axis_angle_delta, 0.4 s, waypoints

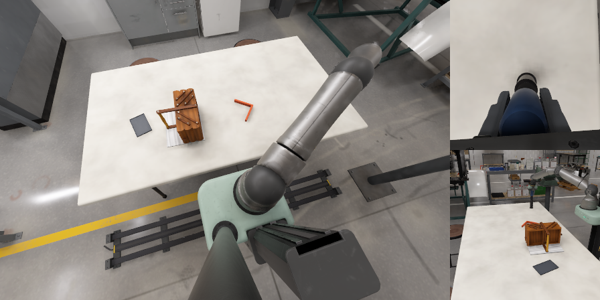R 414 -651 176, 0 -25 -97, -100 0 0, 34. Base. Camera -11 133 803, 39 -11 -91, -28 -96 0

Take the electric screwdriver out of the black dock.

position: 0.0 0.0 0.2; rotation: -0.81 0.56 0.17 0.1; gripper: 2.4
base: 0.0 0.0 0.0
